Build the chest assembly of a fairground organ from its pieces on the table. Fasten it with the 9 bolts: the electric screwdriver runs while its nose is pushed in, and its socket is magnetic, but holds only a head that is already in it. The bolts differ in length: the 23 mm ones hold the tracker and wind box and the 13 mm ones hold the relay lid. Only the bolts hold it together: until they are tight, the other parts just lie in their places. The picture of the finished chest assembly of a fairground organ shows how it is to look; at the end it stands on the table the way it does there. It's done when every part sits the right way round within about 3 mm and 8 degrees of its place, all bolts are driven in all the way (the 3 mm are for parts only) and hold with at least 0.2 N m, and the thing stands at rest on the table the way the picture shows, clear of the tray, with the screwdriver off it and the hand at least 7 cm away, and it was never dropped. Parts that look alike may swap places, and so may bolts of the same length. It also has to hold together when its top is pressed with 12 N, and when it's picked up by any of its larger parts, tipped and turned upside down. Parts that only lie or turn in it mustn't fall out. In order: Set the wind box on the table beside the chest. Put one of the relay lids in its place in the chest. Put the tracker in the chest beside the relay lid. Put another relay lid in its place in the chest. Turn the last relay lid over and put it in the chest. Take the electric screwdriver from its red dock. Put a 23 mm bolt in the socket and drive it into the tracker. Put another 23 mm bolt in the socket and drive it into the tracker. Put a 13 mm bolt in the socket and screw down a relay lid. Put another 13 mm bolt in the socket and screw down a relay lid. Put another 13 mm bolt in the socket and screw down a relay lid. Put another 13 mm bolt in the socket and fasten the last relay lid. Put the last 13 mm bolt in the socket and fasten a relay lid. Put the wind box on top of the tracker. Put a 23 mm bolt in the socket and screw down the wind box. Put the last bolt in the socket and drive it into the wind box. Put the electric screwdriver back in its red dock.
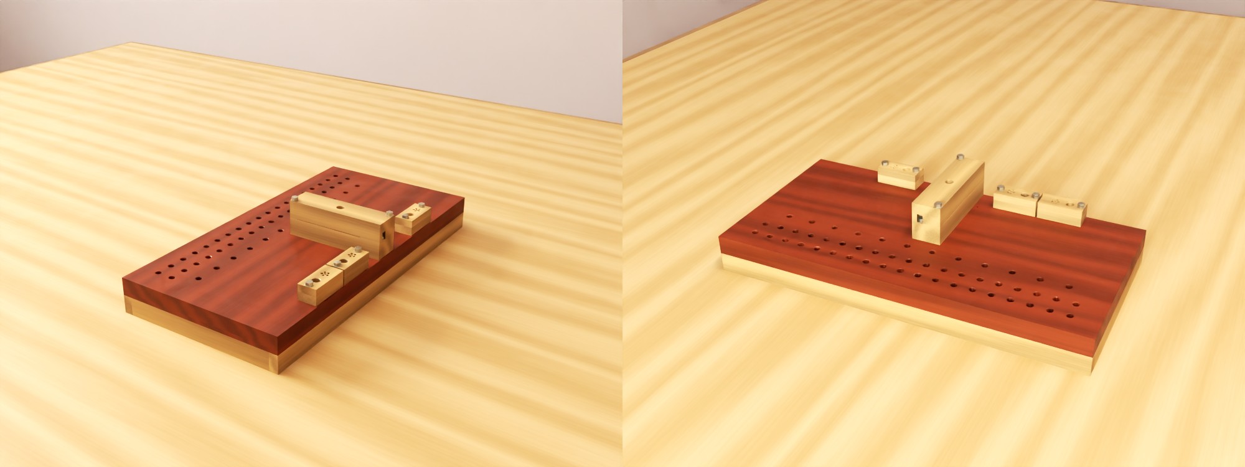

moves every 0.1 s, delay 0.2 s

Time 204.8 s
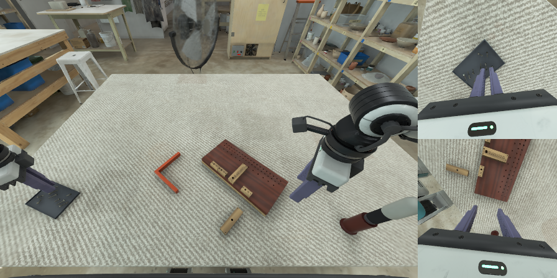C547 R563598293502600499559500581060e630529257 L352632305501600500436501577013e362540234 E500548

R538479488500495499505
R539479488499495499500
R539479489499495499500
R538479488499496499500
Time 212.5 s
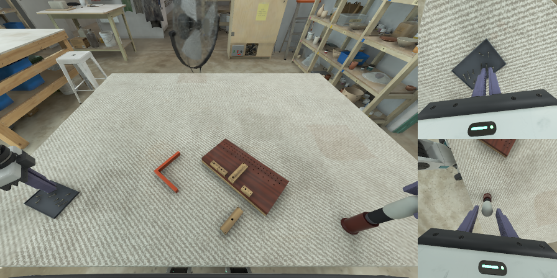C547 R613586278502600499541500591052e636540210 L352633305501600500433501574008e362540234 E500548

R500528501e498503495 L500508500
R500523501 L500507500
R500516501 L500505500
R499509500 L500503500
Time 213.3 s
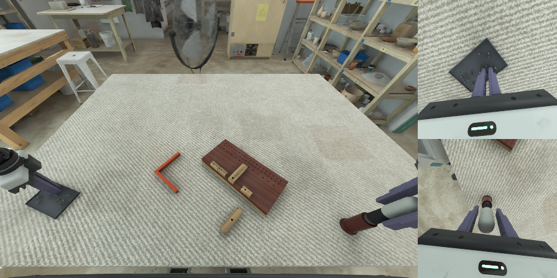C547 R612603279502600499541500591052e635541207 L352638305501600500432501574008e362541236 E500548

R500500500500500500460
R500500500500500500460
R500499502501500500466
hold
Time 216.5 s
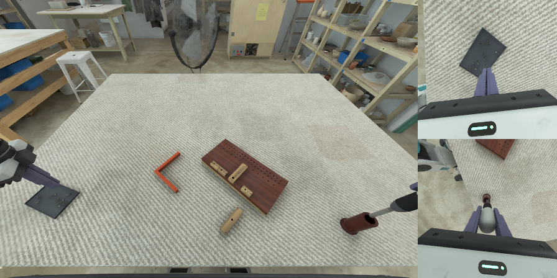C547 R611578280501600499542500591034e636539214 L363626306507600501458502591002e362538232 E500548

R464497529499508507500 L538497502506532493500
R463499531500508508500 L538497502506532493500
R461501530499508508500 L537497501507532493500
R459501529499509508500 L536497500508532493500
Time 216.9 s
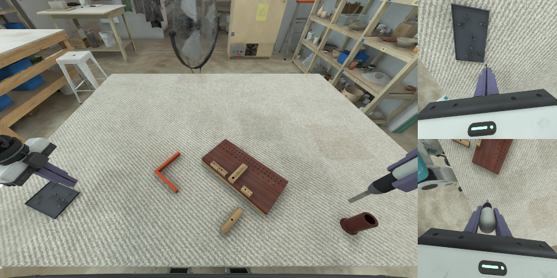C548 R599574290492600497551506586034e637534227 L380624307518598502507497600002e362538232 E500548

R457500527498509508500 L537496501509532493500
R456499525498509509500e492489530 L538496502510532494500
R455499524498510509500 L538496502511531494500
R455498521498510508500 L538496501512531493500
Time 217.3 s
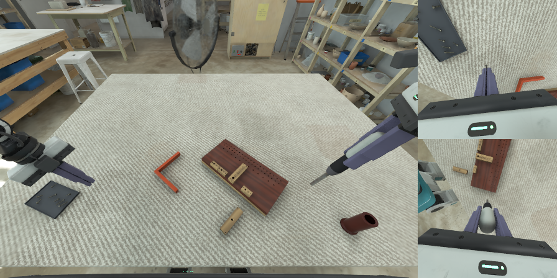C548 R581575302480598496560515578034e635530243 L398623308529596502552483584002e362539234 E500548

R453497517497510509500 L538496500513531493500
R451496513496510509500 L538496500514530493500e501500507
R450497510496510510500 L538496500514530494500
R450498507496510510500 L538495502515530494500
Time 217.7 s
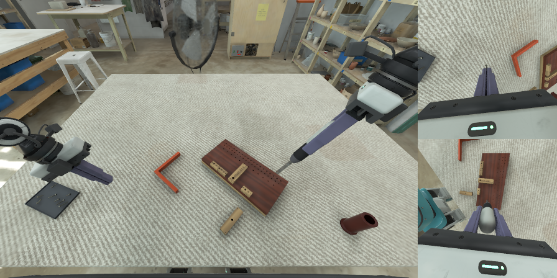C548 R561575311467594495568527568034e630526256 L416621309538592503582465546002e363541236 E500548

R450499503495510510500 L537496500516529494500
R449499500494510510500e489498517 L537496500517528494500
R449499496494510510500 L537495500518528494500
R450499494495509510500 L537494501518528494500e504504512
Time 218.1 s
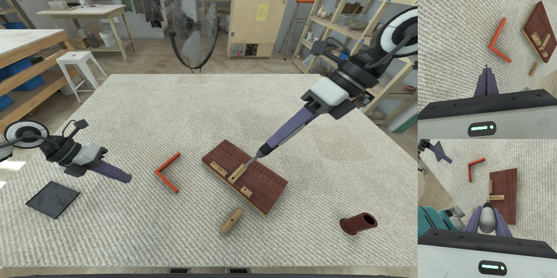C548 R539575314454589494573542554034e625526266 L433619309548588504588452496002e363542240 E500548

R453501493495508509500 L538493501519528494500
R459504493495507508500 L538493501520527494500
R467507494496505506500 L538495501521526494500
R476508496498503504500 L537495501521526494500
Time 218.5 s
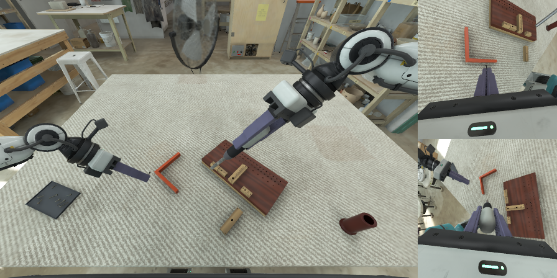C547 R517576312442581494573556540034e619526273 L451616309557582505572454448002e365546246 E500548

R486507497 L537495501522525494500
R494504499500500501500 L536495501522524494500
R498501500 L532496500520521494500e507509513
L527497500517517495500
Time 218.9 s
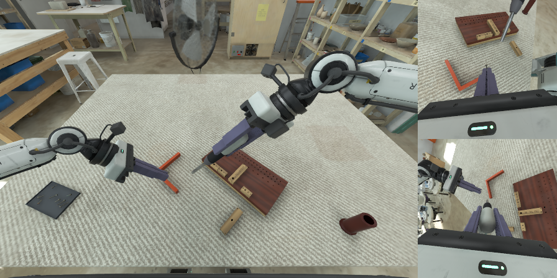C548 R506579310437577493571562534034e616528278 L467613309566575506540472413002e368550252 E500548

R500499500 L519497500513512497500
L511498500508507498500
L505499500503503499500
hold
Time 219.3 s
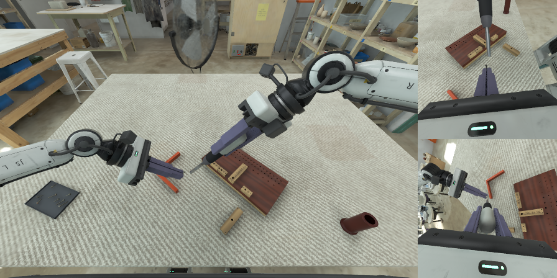C548 R505579310436577493571562534034e615528278 L479611308572569507514495401002e371553257 E500548

hold
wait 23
R499499501
R497500502
R495501503
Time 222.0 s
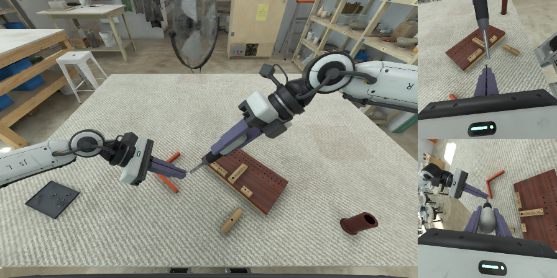C548 R505579310436577493571562534034e615528278 L480611308573568507511498401002e371554257 E500548

R494502504
R494502503
R495503502 L500499500
R497502501
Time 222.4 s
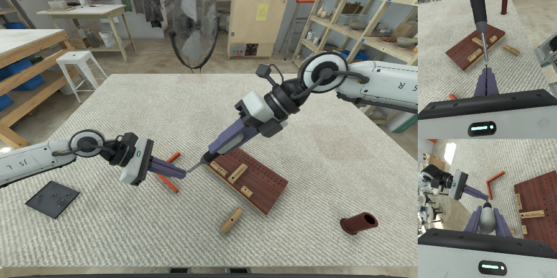C548 R503580311437577493571562534034e613528280 L480611308573568507511498401002e371554257 E500548

R498501500
R499501500
hold
hold
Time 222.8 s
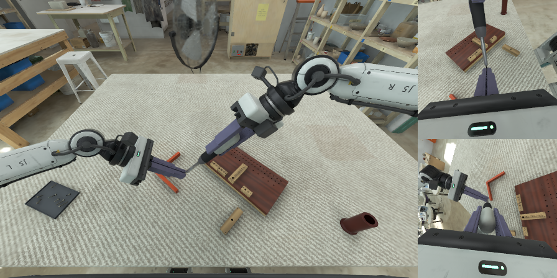C548 R502581312437577493571562533034e612528281 L480611308573568507511498401002e371554257 E500548

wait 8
R499500500
R498501500
R497503499
R495505499
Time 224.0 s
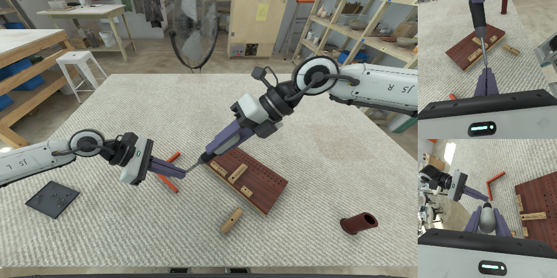C548 R502581312436577493571562534034e612528281 L480611308573568507511498401002e371554257 E500548

R494506499
R494507499
R494506499 L502497500
R495505499
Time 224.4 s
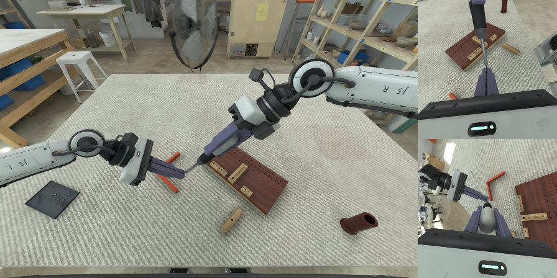C548 R501582312437577493571562534034e611529282 L480611308572569506511497401002e371554257 E500548

hold
R498501499
R500499499
R501498499
